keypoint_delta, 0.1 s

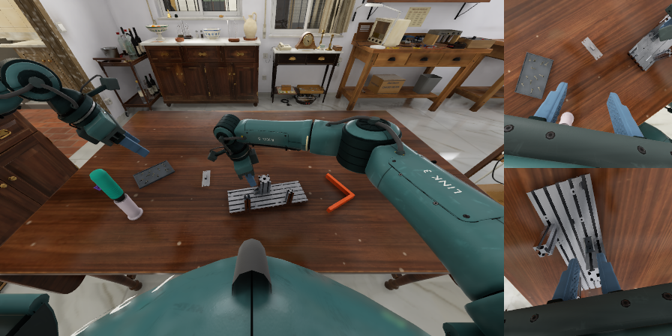R -1 436 381, 29 96 3, -16 2 99, 27. L -314 285 370, 29 91 30, 71 1 -71, 60. Base. Head 0 45. Camera 544, 0 71 71, 100 0 0

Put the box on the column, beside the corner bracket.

R520485499496500491504499502 L500500500
